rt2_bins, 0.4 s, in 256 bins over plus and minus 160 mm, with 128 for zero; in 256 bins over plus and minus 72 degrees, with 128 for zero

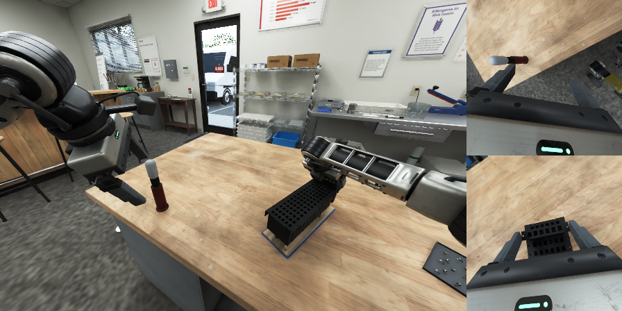R 674 -196 142, 53 -44 -73, -63 -77 1, 93. L 347 281 290, 42 0 -91, -78 -51 -36, 108. Base. Camera 129 22 474, 87 22 -45, 24 -97 0

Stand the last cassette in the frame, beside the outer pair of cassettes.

0 128 128 118 128 128 128 70 128 128 128 128 128 128 5 128 128 128
